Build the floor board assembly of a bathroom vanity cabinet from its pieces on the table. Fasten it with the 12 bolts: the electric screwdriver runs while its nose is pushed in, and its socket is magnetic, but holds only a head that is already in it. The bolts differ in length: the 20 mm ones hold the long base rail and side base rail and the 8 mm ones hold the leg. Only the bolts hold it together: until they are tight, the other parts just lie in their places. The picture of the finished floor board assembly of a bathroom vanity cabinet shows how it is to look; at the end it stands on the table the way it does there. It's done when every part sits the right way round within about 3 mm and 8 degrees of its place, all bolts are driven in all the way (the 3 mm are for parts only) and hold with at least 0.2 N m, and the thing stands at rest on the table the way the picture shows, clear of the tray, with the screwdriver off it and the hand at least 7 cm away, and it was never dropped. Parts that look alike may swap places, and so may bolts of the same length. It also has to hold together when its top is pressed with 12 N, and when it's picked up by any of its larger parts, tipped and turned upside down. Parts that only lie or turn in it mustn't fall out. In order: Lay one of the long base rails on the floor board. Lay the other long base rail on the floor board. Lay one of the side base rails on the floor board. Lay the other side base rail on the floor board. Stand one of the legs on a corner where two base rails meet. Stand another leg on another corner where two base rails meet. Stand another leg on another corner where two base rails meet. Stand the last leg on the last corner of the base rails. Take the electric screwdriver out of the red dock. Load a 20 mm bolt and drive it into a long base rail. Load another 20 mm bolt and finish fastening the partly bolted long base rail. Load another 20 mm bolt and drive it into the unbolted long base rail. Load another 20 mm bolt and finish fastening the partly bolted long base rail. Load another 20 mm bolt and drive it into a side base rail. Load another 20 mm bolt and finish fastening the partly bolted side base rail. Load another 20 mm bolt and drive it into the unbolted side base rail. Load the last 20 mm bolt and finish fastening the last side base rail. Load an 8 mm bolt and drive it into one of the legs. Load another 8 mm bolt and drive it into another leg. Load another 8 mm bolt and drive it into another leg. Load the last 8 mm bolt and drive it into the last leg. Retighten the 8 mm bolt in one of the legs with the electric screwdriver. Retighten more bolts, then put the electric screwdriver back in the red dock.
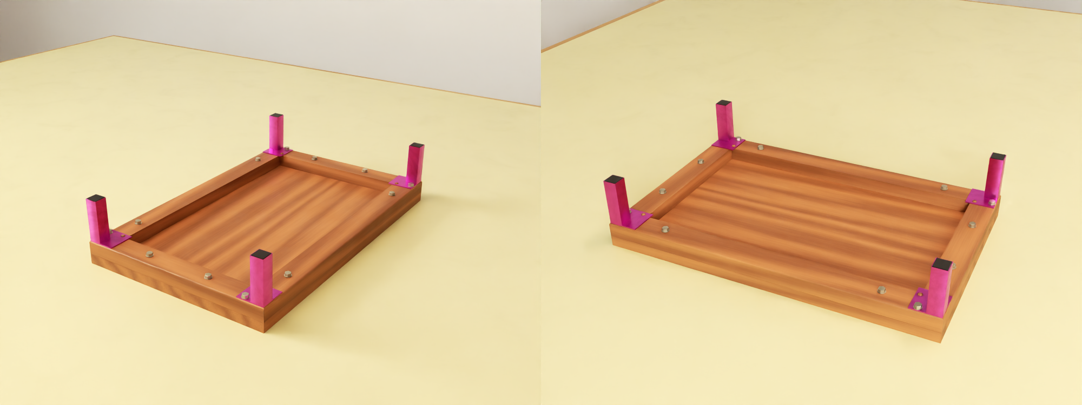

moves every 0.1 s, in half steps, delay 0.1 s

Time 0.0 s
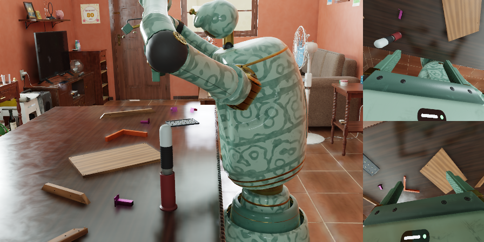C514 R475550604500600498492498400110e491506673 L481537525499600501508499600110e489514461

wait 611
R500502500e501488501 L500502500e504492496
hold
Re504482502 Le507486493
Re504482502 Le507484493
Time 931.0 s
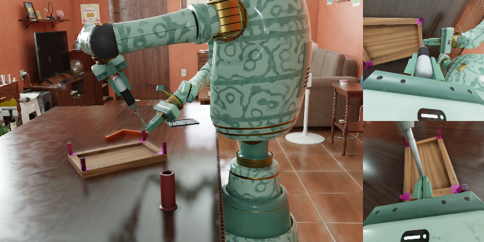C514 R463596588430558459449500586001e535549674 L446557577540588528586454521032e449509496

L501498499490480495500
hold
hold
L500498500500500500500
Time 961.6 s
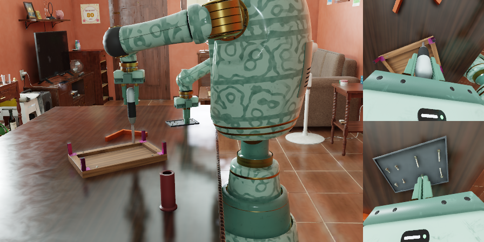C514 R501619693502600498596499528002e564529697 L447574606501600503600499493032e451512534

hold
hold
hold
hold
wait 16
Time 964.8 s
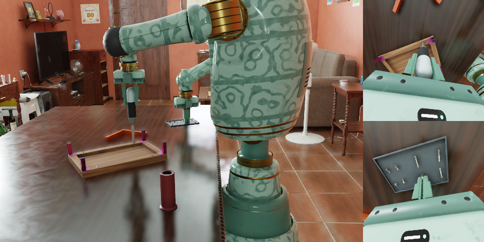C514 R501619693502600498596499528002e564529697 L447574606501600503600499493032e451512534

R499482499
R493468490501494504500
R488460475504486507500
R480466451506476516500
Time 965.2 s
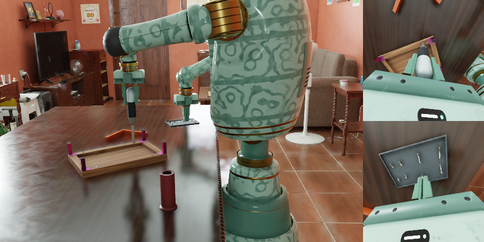C514 R500614691500600499595501531002e565527698 L447574606501600503600499493032e451512534

R471478424507464523500
R467486411509458524500
R464488408510456526500e492514494
R463488406510456529500
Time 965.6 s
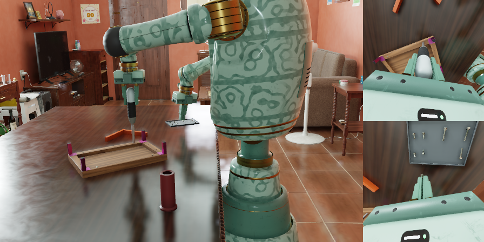C514 R494610674483599504582512556002e567527698 L447574606501600503600499493032e451512534

R462488405509456530500
R465488405510456529500
R467486405510456529500
R468486402510456529500
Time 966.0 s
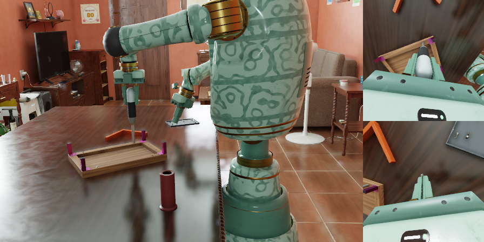C514 R486607654462592502555521581002e564533695 L447574606501600503600499493032e451512534

R466486401510454529500
R466486401510454529500
R468488402510456529500
R469486401510456529500
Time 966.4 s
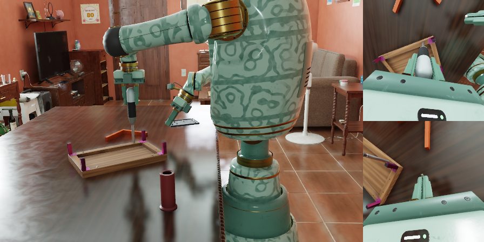C514 R478604632443582493519522596002e559541690 L447574606501600503600499493032e451512534

R470482402509456527500
R470482405509456527500
R470484405510456529500
R472486404510456529500
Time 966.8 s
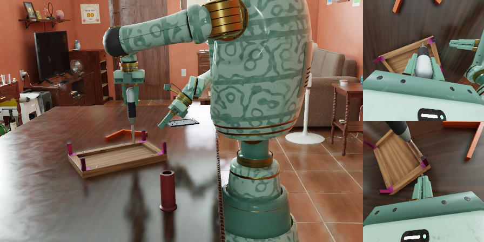C514 R472600611432570477483515597002e551547683 L447574606501600503600499493032e451512534

R474488407510456526500
R479502424509464522500 L501506499
R484518444506472516500 L501500499
R492534467502484509500 L500498500
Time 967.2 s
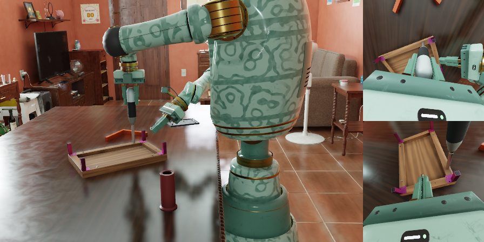C514 R467600592429559462454502589002e542550676 L447574606501600503600499493032e450512534

R498546489500494503500
R501548499
R501540501
R503530503 L503510500
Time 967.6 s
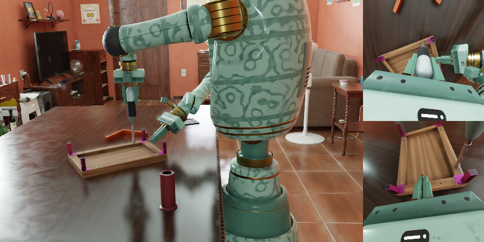C514 R466609589430558458449500586002e541554672 L447573606501600503600499493032e450511534

R501520504 L503516500
L501516501
R500506500
hold
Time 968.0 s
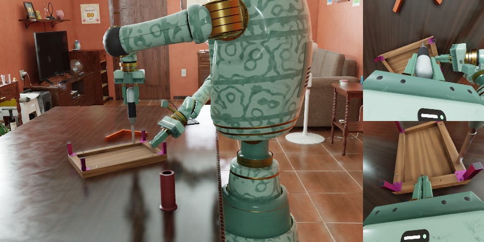C514 R466612589429557458449500586002e542555670 L447574606501600503600499494032e451512534

hold
hold
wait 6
L501498499
L501460499
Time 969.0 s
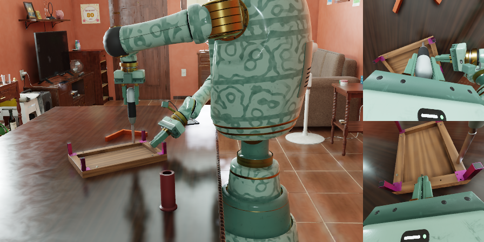C514 R466612589429557458449500586002e543556670 L447574606501600503600499493032e451512534

L500430497503498497500
L498418489503494494500
L497432476503488489500
R499504501 L496454457504480480500
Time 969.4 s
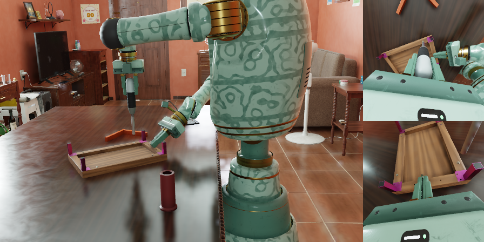C514 R466612589429557458449500586002e543556670 L447562605503600505600497495032e449505532

R500500500 L496470442507472475500
R500494500 L495478432510468469500
R500486500 L495482429510466466500
R500478500 L496482430509464468500
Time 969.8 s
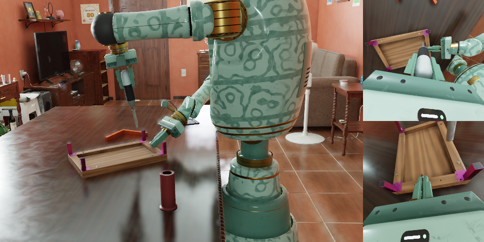C514 R466612589430558458449501586002e542555671 L446555593519597512597480513032e447502517

R503474500 L499488436507468469500
R503468500 L501496448505472473500
R503470500 L504506463504480480500
R501474501 L509516483503488489500
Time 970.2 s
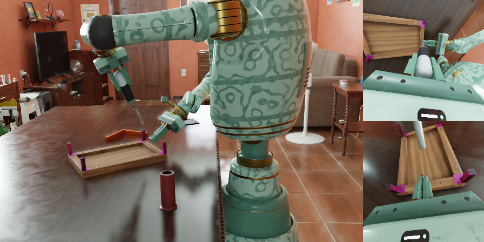C514 R466606589430558459449500586002e541553673 L446553580535590524584458533032e448504500

R500480500 L511522498
R500488500 L508518503500498497500
R500492500 L506512503
hold
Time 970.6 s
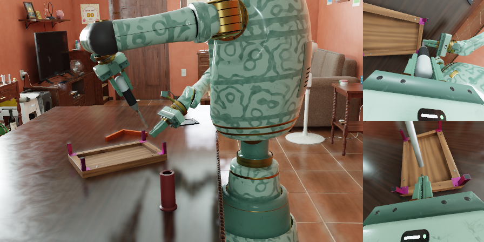C514 R466602589430558458449500586002e540551674 L447557578539588527580453537032e449508497

L501498499
hold
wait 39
L503498500
L504502502
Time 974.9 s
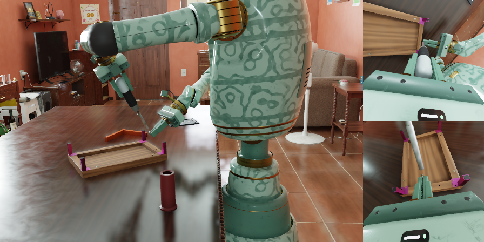C514 R466601590430558458449501586002e540551674 L448558578539588527580453537032e449508497

L506506500
L508508500
L508510500
L506508500
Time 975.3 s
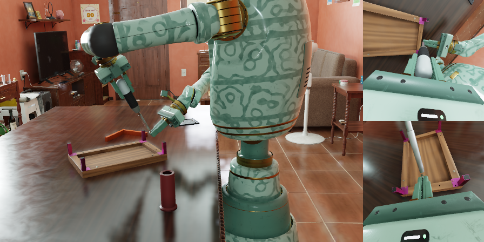C514 R466601590430558458449501586002e540551674 L449560579539588527580453537032e449509497

L504504502
L504502502
L504502502503504500500
L503502503508516503500
